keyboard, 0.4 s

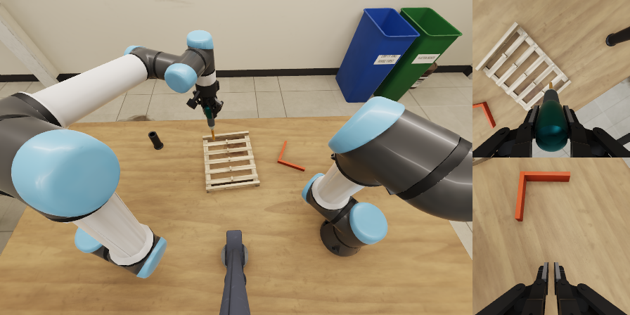R 456 768 497, -36 92 13, 36 1 93, 8. L -109 596 600, -1 100 -2, -81 0 58, 37. Camera 850, 0 85 53, 100 0 0

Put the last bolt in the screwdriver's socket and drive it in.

R> d93 r2 s11 k6 e23 l9 L> a37 f16 w15 e2 x9
